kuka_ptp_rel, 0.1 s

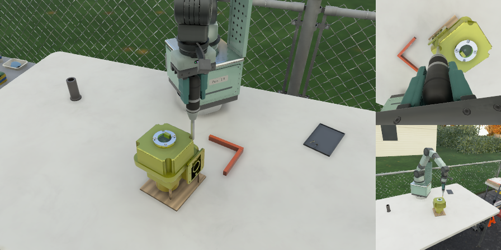R joints -71 23 -12 99 5 58 147, 221 386 337, 0 0 -100, 100 0 0, 35. Camera 514 995 810, -32 -69 -65, -91 42 0

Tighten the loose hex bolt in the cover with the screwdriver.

PTP_REL {A1 0.92, A2 -0.56, A3 -0.26, A4 -2.45, A5 -0.14, A6 3.01, A7 -0.91}
GRIP(0.1)
